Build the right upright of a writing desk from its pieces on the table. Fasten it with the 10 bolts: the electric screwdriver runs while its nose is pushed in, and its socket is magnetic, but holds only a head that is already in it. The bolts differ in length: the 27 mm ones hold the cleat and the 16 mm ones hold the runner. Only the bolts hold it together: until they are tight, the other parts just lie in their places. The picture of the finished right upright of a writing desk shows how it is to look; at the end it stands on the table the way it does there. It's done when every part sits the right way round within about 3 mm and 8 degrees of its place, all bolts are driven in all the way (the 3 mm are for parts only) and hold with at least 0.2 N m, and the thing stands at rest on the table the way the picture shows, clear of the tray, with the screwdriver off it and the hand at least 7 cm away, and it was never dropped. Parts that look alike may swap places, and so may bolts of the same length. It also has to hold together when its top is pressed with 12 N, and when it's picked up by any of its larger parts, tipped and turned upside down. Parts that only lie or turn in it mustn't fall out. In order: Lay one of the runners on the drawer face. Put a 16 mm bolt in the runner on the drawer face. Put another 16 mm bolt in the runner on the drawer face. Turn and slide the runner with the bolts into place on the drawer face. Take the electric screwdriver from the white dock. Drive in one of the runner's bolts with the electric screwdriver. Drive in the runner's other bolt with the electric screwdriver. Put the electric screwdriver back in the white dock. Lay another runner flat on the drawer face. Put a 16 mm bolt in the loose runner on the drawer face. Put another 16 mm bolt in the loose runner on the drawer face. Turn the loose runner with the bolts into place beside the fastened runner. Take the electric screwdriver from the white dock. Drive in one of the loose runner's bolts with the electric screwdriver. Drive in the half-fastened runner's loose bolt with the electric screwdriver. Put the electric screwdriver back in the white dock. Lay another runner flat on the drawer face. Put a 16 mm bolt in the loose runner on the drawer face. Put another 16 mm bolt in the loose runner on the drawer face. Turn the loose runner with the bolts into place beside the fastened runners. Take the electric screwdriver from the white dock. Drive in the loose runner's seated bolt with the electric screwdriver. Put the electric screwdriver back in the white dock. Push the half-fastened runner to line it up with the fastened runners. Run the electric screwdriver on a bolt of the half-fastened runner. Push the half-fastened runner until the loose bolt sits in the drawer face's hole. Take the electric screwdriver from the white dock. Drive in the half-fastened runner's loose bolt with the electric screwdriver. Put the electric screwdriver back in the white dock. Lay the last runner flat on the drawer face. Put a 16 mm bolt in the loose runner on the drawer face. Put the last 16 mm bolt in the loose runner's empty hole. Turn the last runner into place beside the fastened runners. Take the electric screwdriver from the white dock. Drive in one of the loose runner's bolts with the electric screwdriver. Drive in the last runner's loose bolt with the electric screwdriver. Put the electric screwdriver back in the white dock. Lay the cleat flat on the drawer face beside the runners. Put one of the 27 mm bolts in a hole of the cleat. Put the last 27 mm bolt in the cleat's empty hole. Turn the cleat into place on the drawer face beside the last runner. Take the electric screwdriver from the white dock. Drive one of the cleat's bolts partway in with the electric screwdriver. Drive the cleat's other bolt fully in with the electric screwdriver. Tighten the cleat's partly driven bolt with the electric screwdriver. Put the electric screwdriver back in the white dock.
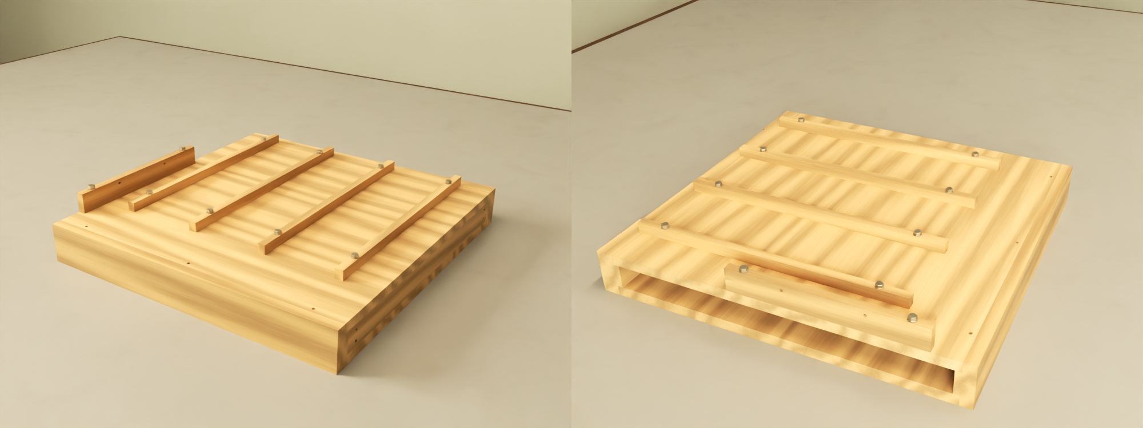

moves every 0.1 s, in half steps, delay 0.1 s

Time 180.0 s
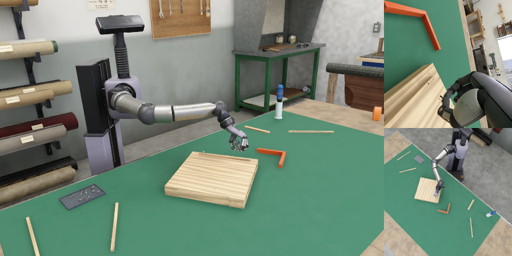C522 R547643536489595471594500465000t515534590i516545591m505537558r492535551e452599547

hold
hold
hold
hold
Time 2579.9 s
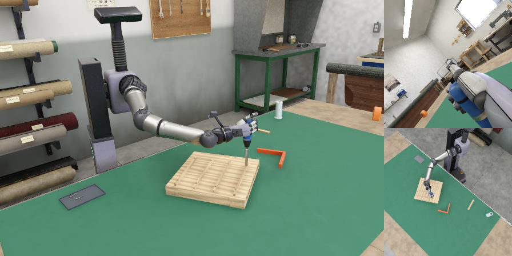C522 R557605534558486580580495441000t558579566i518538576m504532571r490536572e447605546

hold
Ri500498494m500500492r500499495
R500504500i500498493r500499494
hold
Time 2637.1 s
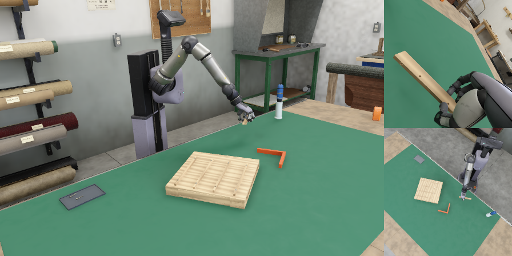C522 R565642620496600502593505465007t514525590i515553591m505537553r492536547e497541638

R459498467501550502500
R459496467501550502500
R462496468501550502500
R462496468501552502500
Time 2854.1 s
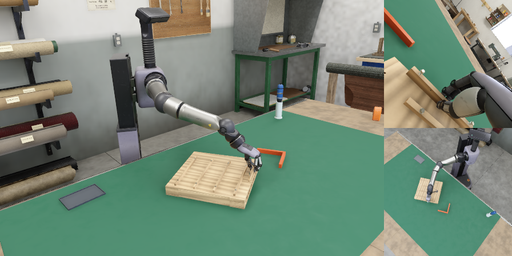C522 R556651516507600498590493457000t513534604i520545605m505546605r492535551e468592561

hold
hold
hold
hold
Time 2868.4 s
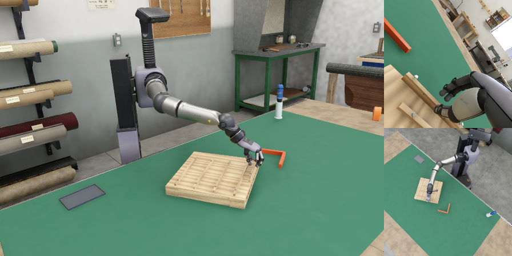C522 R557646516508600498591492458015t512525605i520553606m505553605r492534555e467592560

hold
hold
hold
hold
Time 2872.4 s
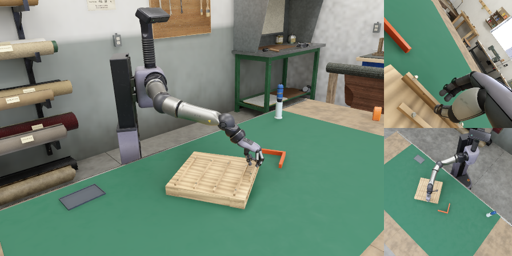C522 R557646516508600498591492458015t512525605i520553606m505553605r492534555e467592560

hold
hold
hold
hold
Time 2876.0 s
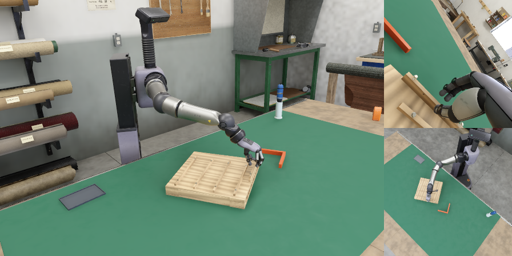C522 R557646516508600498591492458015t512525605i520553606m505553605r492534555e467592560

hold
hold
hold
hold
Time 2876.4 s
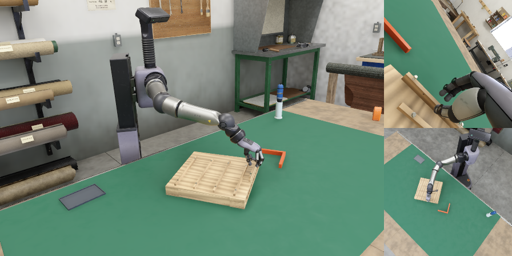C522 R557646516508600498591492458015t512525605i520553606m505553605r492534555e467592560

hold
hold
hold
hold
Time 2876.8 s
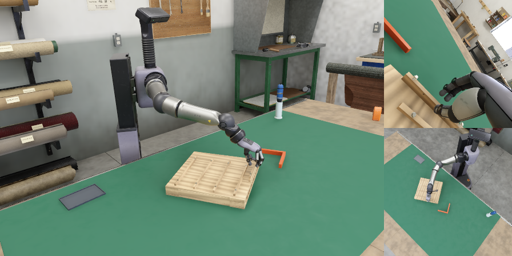C522 R557646516508600498591492458015t512525605i520553606m505553605r492534555e467592560

hold
hold
hold
hold
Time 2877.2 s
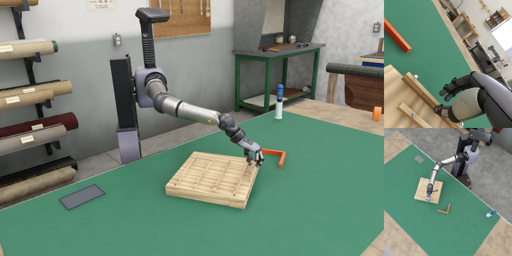C522 R557646516508600498591492458015t512525605i520553606m505553605r492534555e467592560

hold
hold
hold
hold
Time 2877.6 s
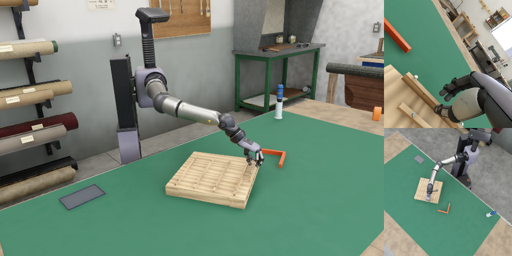C522 R557646516508600498591492458015t512525605i520553606m505553605r492534555e467592560

hold
hold
hold
hold
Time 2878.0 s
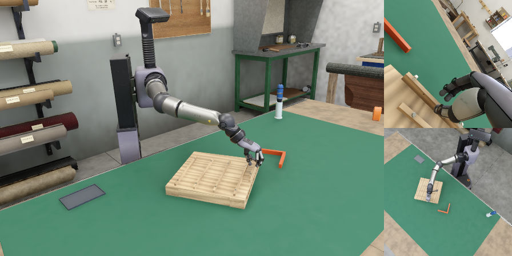C522 R557646516508600498591492458015t512525605i520553606m505553605r492534555e467592560

hold
R497498493498498501500
R492498477498494501500
R487504462498492501500
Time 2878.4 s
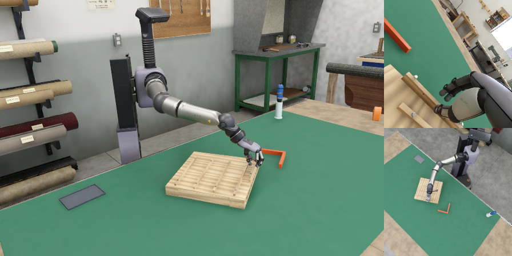C522 R557645516508600497591492459015t512525605i520553606m505553605r492534555e467592560

R483510453500490500500
R485516456499492498500
R492522471497494499500
R496522486
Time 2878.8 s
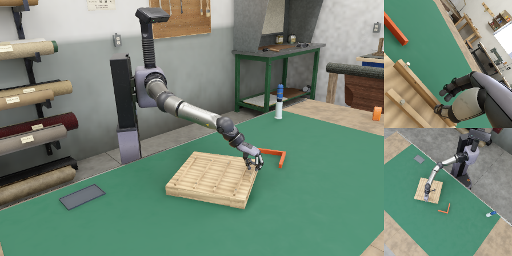C522 R555647509507600498593493463015t512525605i520553606m505553605r492534555e471591562

R498522496
R498516501
hold
hold
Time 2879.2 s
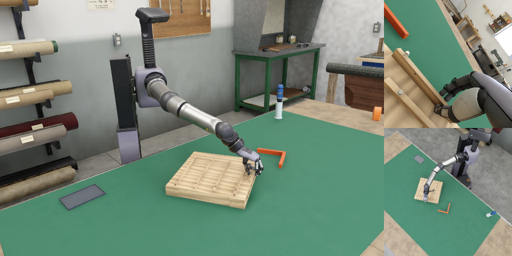C522 R554651507508600497593492464015t512525605i520553606m505553605r492534555e474592562

hold
hold
hold
hold
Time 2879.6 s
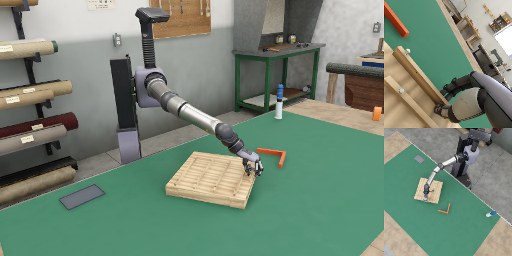C522 R554652507508600497593492464015t512525605i520553606m505553605r492534555e474592563

hold
hold
hold
hold
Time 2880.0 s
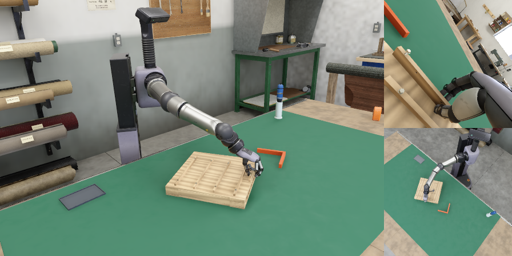C522 R554652507508600497593492464015t512525605i520553606m505553605r492534555e474592563

hold
hold
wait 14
R502496504
hold
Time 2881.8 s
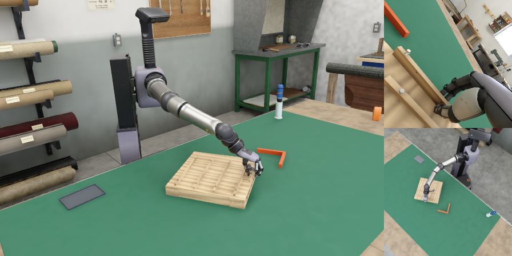C522 R554652507508600497593492464015t512525605i520553606m505553605r492534555e474592563

R503498501
hold
hold
hold
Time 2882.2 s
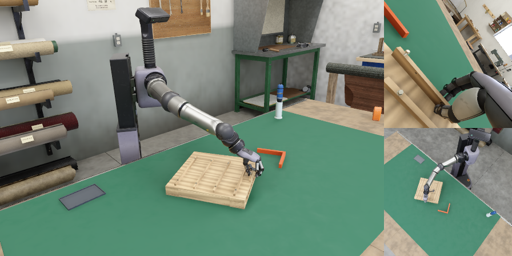C522 R555652507507600497593492464015t512525605i520553606m505553605r492534555e475592563

hold
hold
hold
hold
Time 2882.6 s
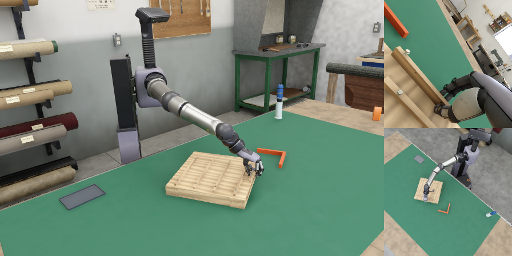C522 R555652507508600497593492464015t512525605i520553606m505553605r492534555e476592563

hold
hold
hold
hold
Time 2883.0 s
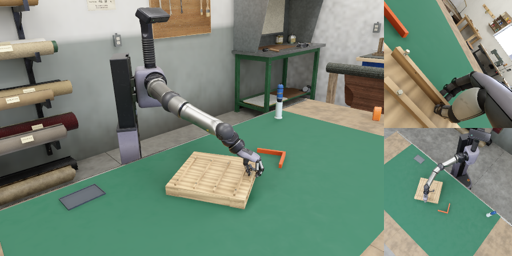C522 R555652507508600497593492464015t512525605i520553606m505553605r492534555e476592563

hold
hold
hold
hold
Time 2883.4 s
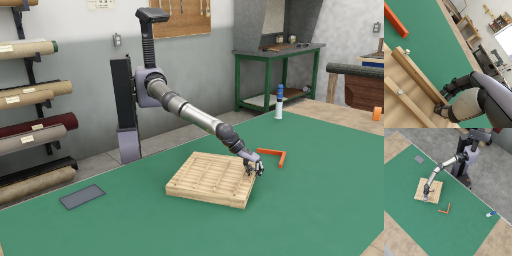C522 R555652507508600497593492464015t512525605i520553606m505553605r492534555e476592563

hold
hold
hold
hold
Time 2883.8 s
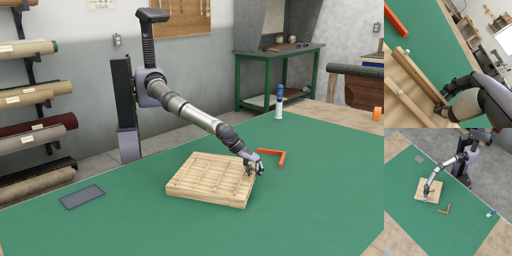C522 R555652507508600497593492464015t512525605i520553606m505553605r492534555e476592563

hold
hold
hold
hold
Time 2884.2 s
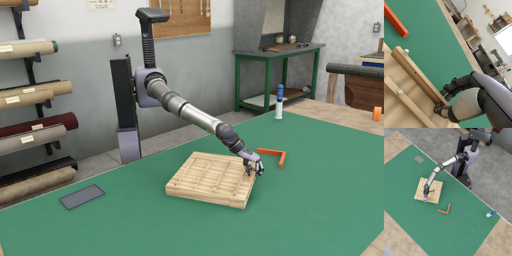C522 R555652507508600497593492464015t512525605i520553606m505553605r492534555e476592563

hold
hold
hold
hold
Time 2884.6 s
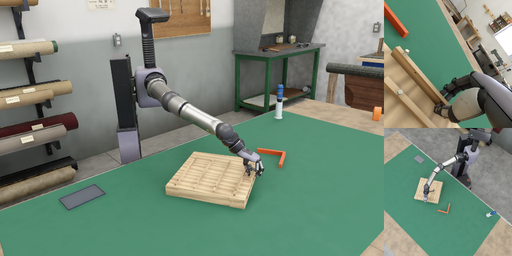C522 R555652507508600497593492464015t512525605i520553606m505553605r492534555e476592563

R501496502
hold
hold
R503498503
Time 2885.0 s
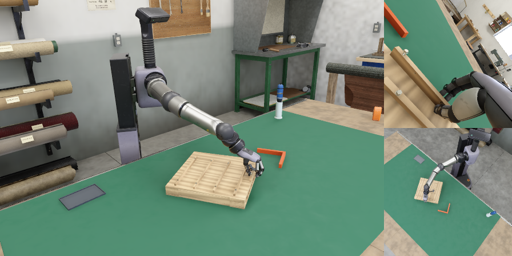C522 R555651506508600497593492464015t512525605i520553606m505553605r492534555e476592563

hold
hold
hold
hold
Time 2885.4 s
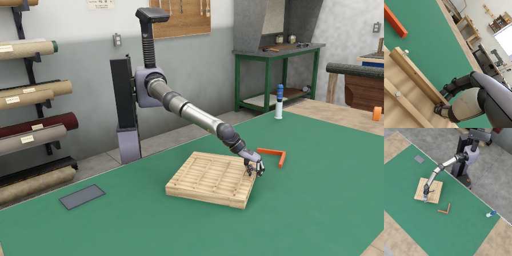C522 R556652506508600497593492464015t512525605i520553606m505553605r492534555e477592563

hold
hold
hold
hold
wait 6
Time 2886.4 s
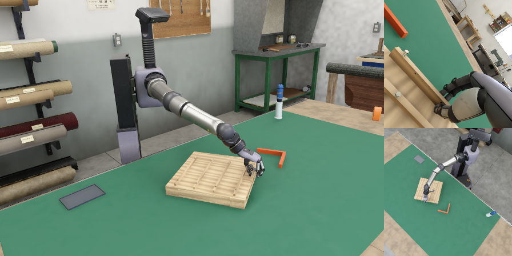C522 R556652506508600497593492464015t512525605i520553606m505553605r492534555e477592563

hold
hold
hold
hold
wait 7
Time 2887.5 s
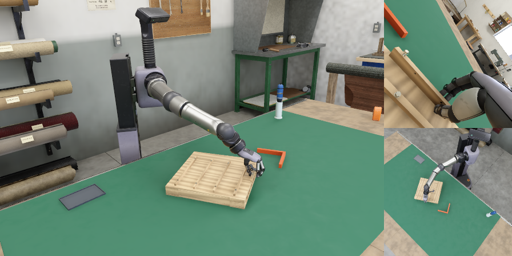C522 R556652506508600497593492464015t512525605i520553606m505553605r492534555e477592563

hold
hold
hold
hold
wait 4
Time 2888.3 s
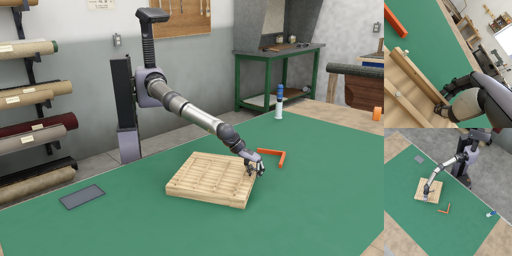C522 R556652506508600497593492464015t512525605i520553606m505553605r492534555e477592563

hold
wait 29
R497496503
R495496504
R493496505
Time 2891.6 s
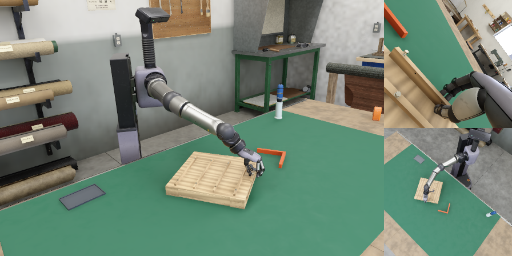C522 R556652506508600497593492464015t512525605i520553606m505553605r492534555e477592563

hold
R495496504
R495498504
R495498504
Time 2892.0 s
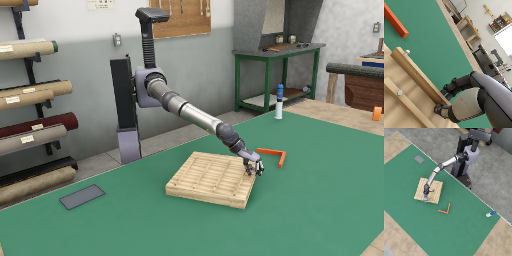C522 R555651507508600497593492464015t512525605i520553606m505553605r492534555e476592563

R493498503
hold
R495498504
R496498506
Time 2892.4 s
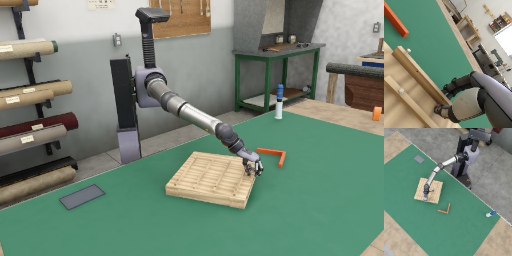C522 R554651507507600497593492464015t512525605i520553606m505553605r492534555e474592563

hold
hold
hold
hold
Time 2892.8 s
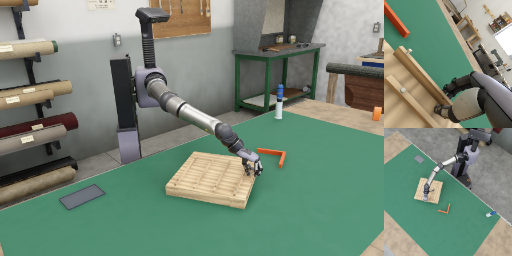C522 R554651507508600497593492464015t512525605i520553606m505553605r492534555e473592562

hold
hold
hold
hold
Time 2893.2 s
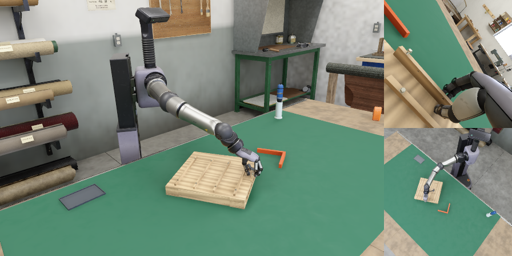C522 R554651507508600497593492464015t512525605i520553606m505553605r492534555e473592562

hold
hold
hold
hold
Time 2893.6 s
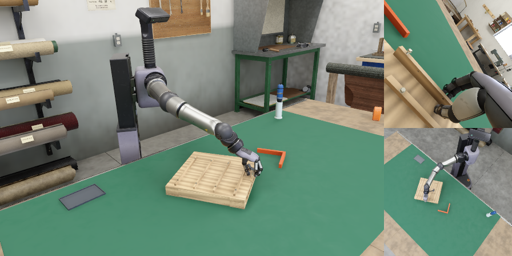C522 R554651507508600497593492464015t512525605i520553606m505553605r492534555e473592562

hold
hold
hold
hold
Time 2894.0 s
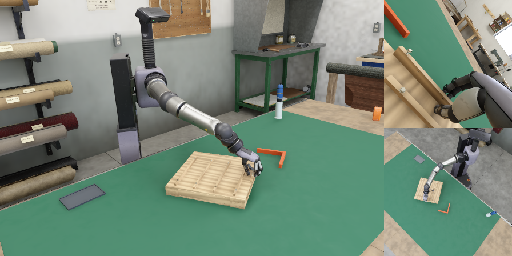C522 R554651507508600497593492464015t512525605i520553606m505553605r492534555e473592562

hold
hold
hold
hold
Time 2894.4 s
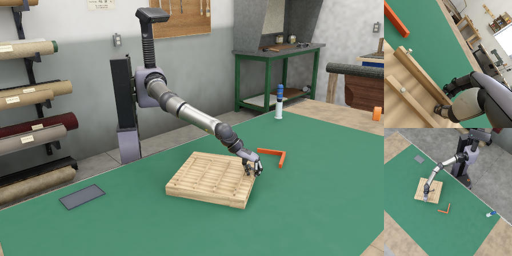C522 R554651507508600497593492464015t512525605i520553606m505553605r492534555e473592562

hold
hold
hold
hold
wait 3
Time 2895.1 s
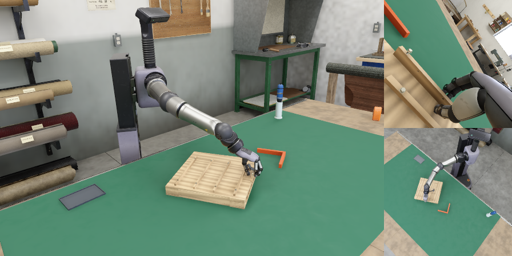C522 R554651507508600497593492464015t512525605i520553606m505553605r492534555e473592562

R496496502
hold
R495498502
R495498504
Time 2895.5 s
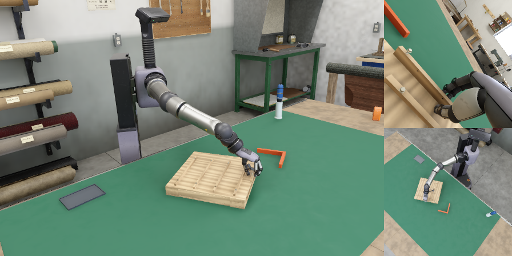C522 R554651507508600497593492464015t512525605i520553606m505553605r492534555e473592562

hold
hold
R497498503
hold
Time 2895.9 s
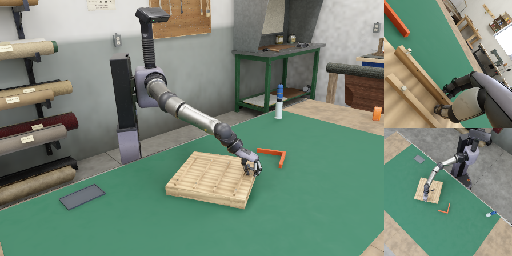C522 R553651507508600497593492464015t512525605i520553606m505553605r492534555e472592562

hold
hold
hold
hold
